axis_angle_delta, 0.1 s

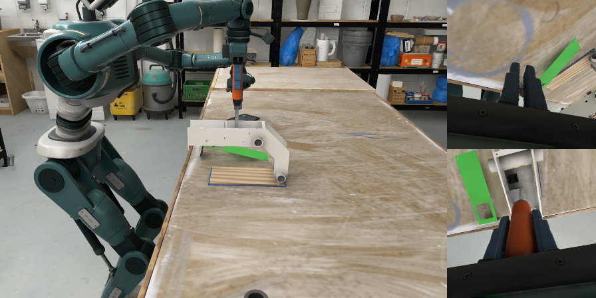R 489 -122 304, -1 0 -100, 0 -100 0, 29. L 493 268 118, 1 -53 -85, 55 -71 45, 8. Base. Camera 487 -1218 560, -3 92 -39, 100 4 0

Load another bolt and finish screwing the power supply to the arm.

right position: 0.0 0.0 0.1; gripper: 0.0
left position: 0.9 2.8 -0.6; rotation: 0.30 0.45 0.84 17.2; gripper: 0.9
base: 0.0 0.0 0.0
